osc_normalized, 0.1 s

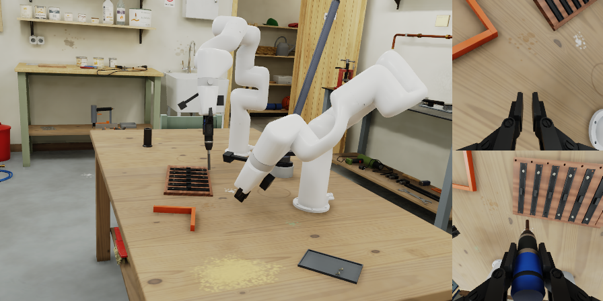R 370 84 225, 0 18 -98, -17 -97 -18, 31. L 357 396 97, 7 -55 -83, -79 -54 29, 13. Camera 873 1490 560, -37 -89 -27, -93 36 7

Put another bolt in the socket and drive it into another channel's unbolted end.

[-0.002, -0.021, -0.074, -0.063, -0.011, 0.055, 1.00, -0.030, 0.076, -0.002, 0.015, 0.111, 0.240, 0.71]
